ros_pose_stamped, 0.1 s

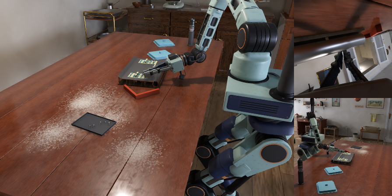R 492 -141 58, 82 50 -27, -51 86 2, 6. Base. Camera 107 933 554, 30 -82 -49, -94 -34 0
pose: {position: {x: 0.4920, y: -0.1405, z: 0.0582}, orientation: {x: -0.208, y: 0.770, z: 0.167, w: 0.579}}
gripper: {position: 0.0060}
base: {forward: 0.0000, left: 0.0000, turn_left: 0.000}

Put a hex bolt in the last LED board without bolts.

pose: {position: {x: 0.4920, y: -0.1404, z: 0.0554}, orientation: {x: -0.208, y: 0.771, z: 0.167, w: 0.579}}
gripper: {position: 0.0000}
base: {forward: 0.0001, left: 0.0000, turn_left: 0.000}
